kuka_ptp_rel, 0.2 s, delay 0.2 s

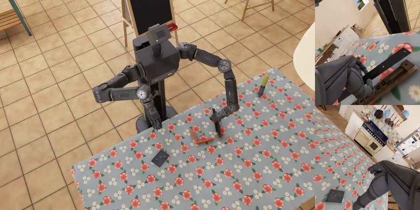R joints 126 63 -99 111 -94 81 -131, 505 -261 1196, 0 0 -100, 100 0 0, 81, tips 13 -10 103, 18 89 104, 3 89 105, -11 90 102, -24 88 86. L joints 85 38 -126 66 -31 63 63, 496 221 809, -2 -3 -100, 44 89 -4, 7, tips 14 -25 90, 15 -52 92, 6 -37 55, -8 -35 49, -18 -34 45. Torso joints 731. Base. Camera 1315 -608 2513, -55 25 -80, 49 87 -6

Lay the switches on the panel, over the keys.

L: GRIP(2.9)
L: SET_index({index_x 0.9, index_y 0.4, index_z 0.0})
